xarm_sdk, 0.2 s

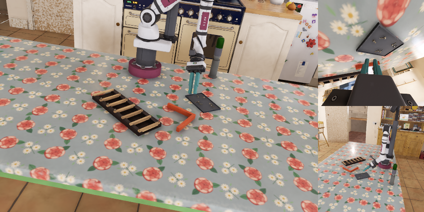R 222 255 46, 71 2 -70, 30 89 33, 12. Camera 1395 191 644, -86 -6 -51, -13 98 12
arm.set_servo_cartesian([221.7, 255.4, 46.3, 154.9, 39.1, 144.7])
arm.set_gripper_position(129)

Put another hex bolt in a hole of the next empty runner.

arm.set_servo_cartesian([204.2, 269.1, 44.5, 165.5, 41.6, 167.2])
